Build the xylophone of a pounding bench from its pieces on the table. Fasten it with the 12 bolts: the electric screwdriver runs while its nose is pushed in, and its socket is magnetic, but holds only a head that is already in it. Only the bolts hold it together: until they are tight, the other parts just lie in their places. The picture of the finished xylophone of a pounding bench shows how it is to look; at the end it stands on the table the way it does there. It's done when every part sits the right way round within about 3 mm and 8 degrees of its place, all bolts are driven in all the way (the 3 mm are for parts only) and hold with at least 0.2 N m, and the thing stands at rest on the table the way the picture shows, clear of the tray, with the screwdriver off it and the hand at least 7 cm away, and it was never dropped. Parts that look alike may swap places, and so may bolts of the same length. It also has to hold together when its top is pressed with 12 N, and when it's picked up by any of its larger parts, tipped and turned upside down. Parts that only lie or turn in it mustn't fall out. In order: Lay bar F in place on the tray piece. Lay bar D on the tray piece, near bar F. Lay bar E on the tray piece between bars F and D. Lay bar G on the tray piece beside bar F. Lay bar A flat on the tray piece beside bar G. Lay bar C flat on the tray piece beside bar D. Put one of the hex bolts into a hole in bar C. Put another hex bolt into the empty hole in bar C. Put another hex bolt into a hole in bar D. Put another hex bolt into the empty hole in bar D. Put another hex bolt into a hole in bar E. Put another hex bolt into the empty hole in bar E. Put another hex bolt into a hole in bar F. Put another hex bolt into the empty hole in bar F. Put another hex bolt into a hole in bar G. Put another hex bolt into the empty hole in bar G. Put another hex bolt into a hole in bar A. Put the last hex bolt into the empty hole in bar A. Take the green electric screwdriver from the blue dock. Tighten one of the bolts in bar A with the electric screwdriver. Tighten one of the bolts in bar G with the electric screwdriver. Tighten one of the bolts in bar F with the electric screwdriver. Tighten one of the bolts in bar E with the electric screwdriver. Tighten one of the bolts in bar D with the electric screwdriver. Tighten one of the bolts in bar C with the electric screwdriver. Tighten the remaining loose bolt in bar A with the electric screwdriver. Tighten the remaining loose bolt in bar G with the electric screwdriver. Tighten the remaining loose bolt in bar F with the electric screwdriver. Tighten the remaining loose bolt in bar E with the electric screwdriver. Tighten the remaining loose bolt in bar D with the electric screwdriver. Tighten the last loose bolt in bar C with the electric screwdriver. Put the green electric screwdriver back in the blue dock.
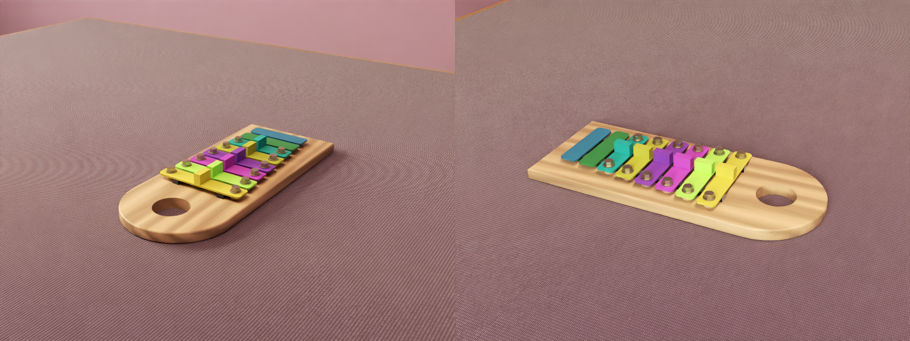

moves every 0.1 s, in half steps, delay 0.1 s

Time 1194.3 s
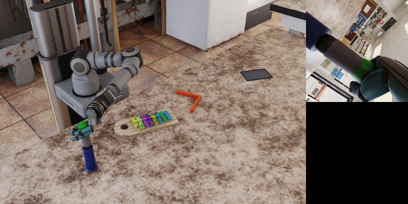C535 R424693475417512446553487416000t516539597i518564608m505536600e470685597

Rt500512497i499486494m500492499
Rt500513496i500488495m501493498
Rt501514494m501492495
Rm501491494
hold
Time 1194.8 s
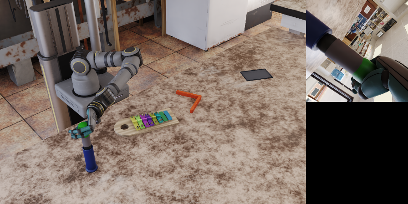C535 R423693475417512446553488416000t514544598i518551603m504534602e470684597

hold
Rt501512494
hold
Rm501491494
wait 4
Rt501511495
Rm501491494
hold
Rt501509496i499497499m501493496
Rt500503499i500499500m500498499
Rt500499500i500501500m500501500
Rt500499500m500501500
Rt500499500i500502500m500502500
Rt500499500i500503500m500502500
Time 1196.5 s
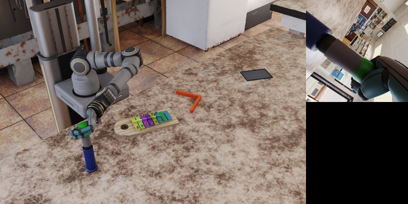C535 R424693475417512446553488416000t515541598i518552603m504535601e470684597

Rt499492502i500507501m499509501
Rt498479505i500514502m499524503
Rt498468505i500519502m499531503
R498500499500500500500t498461501i500521501m500525502
Rt499478501i500516500m500519501
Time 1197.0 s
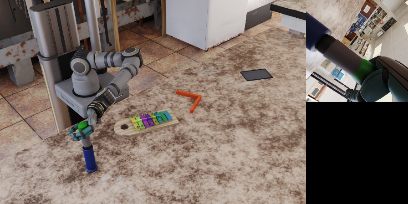C535 R424693475417512446553487416047t513510604i518573606m503565604e470685597

Rt500493500i500508500
Rt501502501i500502500
Ri500498500
Rt500501500i500496500
Ri500496500
Ri500497500
